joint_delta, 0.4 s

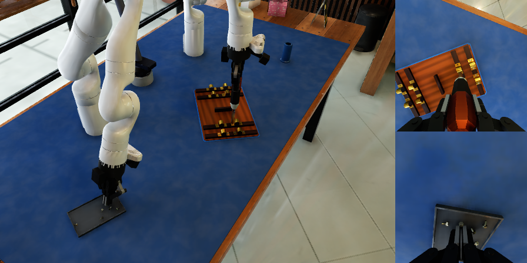R joints -1 38 28 132 19 9 87, 339 -552 792, -5 -34 -94, 99 -15 0, 2. L joints 44 38 4 70 -1 71 119, 484 -44 967, 3 1 -100, 35 -94 0, 30. Camera 875 -877 1617, -40 60 -70, 83 55 0

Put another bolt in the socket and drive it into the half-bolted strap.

R500476500497504524504498 L500499500499500501500470
